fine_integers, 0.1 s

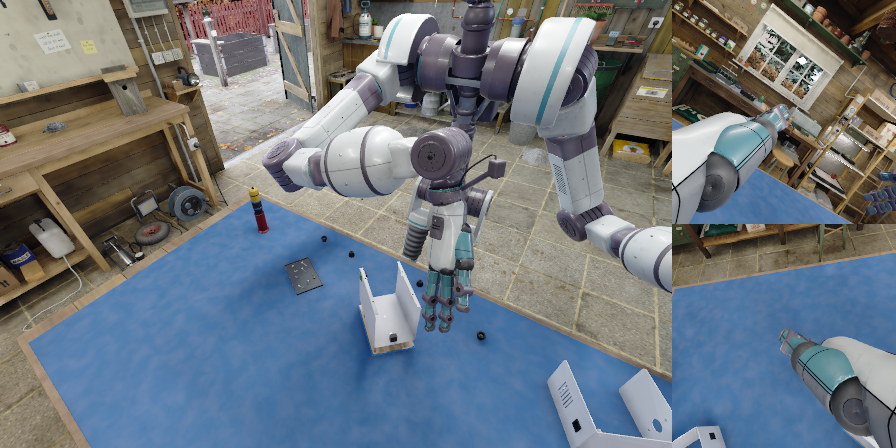R 506 240 375, -31 63 -71, 81 -20 -55, 33, tips 72 128 92, 37 174 124, 7 189 126. L 430 482 325, 38 -87 -31, -92 -34 -18, 34, tips 72 -128 92, 37 -174 124, 6 -190 126. Base. Camera 967 266 843, -60 -49 -64, -60 80 -5
50633,24009,37550,-19778,-12828,-1131,3323,7185,12798,9172,3748,17376,12413,651,18946,12571,43036,48151,32453,16945,-13624,14006,3352,7239,-12784,9153,3700,-17365,12425,633,-18988,12557,0,0,0

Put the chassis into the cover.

48967,28353,34660,-19405,-11902,-1264,3334,7192,12798,9165,3797,17693,11913,639,18897,12599,41048,50037,29468,17291,-12078,14558,3347,7237,-12781,9159,3740,-17669,11944,609,-18941,12609,16,-12,1
